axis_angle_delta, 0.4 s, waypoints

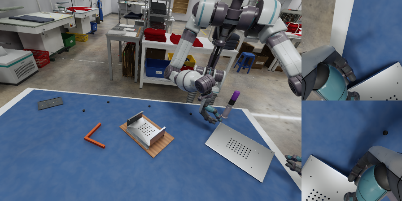R 531 39 872, 26 83 -49, -43 -35 -83, 27, tips 21 34 153, 30 82 154, 6 82 154. L 699 376 873, -50 -72 -48, -1 -55 83, 27, tips 22 -34 153, 30 -82 154, 6 -82 154. Base. Camera 1275 -225 1461, -78 -17 -60, -28 96 10

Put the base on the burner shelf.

right position: 0.7 0.7 -6.2; rotation: 0.05 0.13 -0.99 0.9; gripper: 2.8; thumb: 0.0 0.0 0.0; index: 0.0 0.0 0.0; middle: 0.0 0.0 0.0
left position: -1.5 -2.8 -6.1; rotation: -0.02 0.02 -1.00 1.3; gripper: 2.8; thumb: 0.0 0.0 0.0; index: 0.0 0.0 0.0; middle: 0.0 0.0 0.0
base: 0.0 0.0 0.0
